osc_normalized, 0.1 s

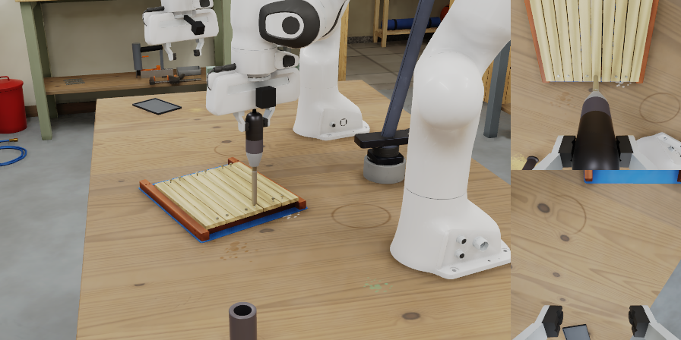R 440 -330 259, -5 14 -99, 93 36 0, 60. L 353 147 218, 2 0 -100, -93 -36 -2, 36. Camera 587 1299 625, -18 -90 -40, -98 21 -2

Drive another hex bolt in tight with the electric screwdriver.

[0.000, 0.000, 0.000, 0.000, 0.000, 0.000, -0.50, -0.001, 0.001, 0.007, 0.000, 0.000, 0.000, 1.00]
